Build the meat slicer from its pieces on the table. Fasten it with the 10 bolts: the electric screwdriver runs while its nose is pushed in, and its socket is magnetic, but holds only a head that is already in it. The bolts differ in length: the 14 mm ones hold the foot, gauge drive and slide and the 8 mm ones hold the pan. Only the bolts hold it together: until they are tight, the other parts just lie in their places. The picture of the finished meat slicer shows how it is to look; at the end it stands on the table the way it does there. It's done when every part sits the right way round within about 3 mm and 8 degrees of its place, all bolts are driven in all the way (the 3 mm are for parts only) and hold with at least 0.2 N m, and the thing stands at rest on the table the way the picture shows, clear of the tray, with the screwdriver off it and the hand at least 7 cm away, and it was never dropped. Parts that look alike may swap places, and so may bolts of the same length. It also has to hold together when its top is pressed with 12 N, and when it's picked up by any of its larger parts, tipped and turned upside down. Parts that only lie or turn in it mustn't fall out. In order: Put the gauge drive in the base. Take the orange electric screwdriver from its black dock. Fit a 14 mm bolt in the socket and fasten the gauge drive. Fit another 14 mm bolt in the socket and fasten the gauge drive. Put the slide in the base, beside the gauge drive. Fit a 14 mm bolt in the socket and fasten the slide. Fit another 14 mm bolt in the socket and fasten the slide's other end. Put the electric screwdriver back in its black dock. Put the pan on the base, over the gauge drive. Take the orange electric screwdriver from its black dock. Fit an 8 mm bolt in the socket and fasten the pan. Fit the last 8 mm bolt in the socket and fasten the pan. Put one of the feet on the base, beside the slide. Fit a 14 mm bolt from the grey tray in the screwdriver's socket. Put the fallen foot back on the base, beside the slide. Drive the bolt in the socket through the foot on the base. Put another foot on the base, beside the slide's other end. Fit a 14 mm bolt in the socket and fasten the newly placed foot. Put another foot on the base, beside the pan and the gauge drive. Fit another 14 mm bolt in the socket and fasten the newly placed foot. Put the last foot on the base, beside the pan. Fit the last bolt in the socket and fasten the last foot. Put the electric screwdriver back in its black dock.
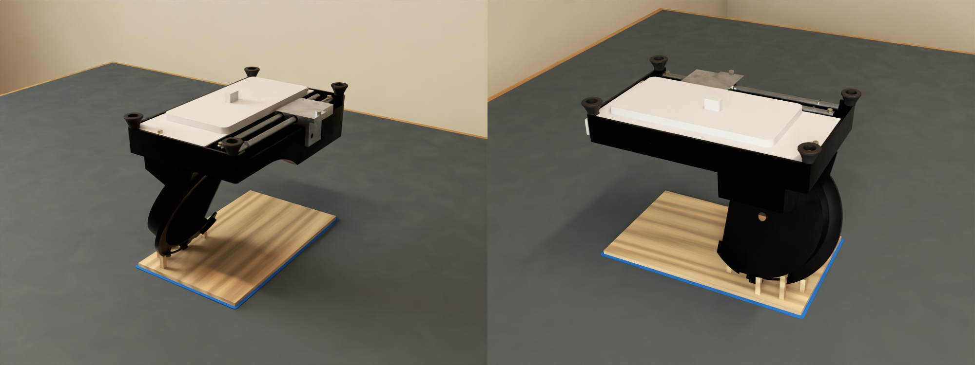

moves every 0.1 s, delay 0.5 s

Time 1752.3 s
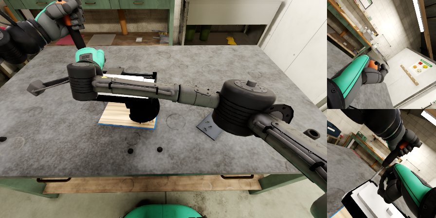C551 R441571350484582555472443577000t517541606i520551608m507544565r490542557l479541552e540554293 L448529365596492527528509404000t536436603i520464570m505465570r491468564l478468560e380554251

Ll500490489
Lm500492487
hold
Ll499490490
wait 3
Lm499493487r499488490
Li502491485
hold
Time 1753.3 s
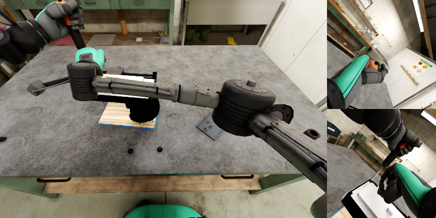C551 R441571350484582555472443577000t517541606i520551608m507544565r490542557l479541552e540554293 L448529365596492527528509404000t536436603i520464570m506465570r491468564l478468560e380554251

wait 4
Lm500492487
hold
hold
Lr500488489
hold
hold
Ll499491489
